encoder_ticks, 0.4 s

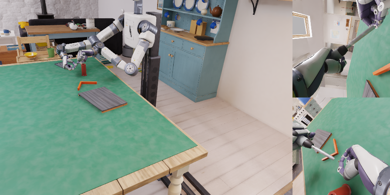R joints 53 10 -29 39 82 -90 -2, 597 -57 96, -72 52 -46, 69 62 -37, 0, tips 18 41 105, 19 53 107, 7 45 63, -10 43 56, -22 41 51. L joints 29 11 -49 107 -38 -84 15, 598 99 186, 51 62 -60, -86 34 -38, 0, tips 35 -64 103, 20 -38 68, 6 -37 68, -9 -33 63, -22 -32 59. Torso joints 697. Base. Camera 995 1655 733, -49 -74 -46, -85 52 6
2652,2160,1719,2488,2984,1029,2023,0,18,41,105,19,53,107,7,45,63,-10,43,56,-22,41,51,2382,2173,1486,3266,1612,1089,2219,0,35,-64,103,20,-38,68,6,-37,68,-9,-33,63,-22,-32,59,697,0,0,2048

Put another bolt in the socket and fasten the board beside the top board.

2651,2161,1720,2488,2986,1028,2021,0,19,55,96,22,40,97,7,45,62,-11,44,56,-21,40,52,2383,2169,1486,3266,1613,1087,2218,0,34,-66,102,21,-46,56,5,-45,58,-10,-42,55,-22,-42,48,697,0,101,2048
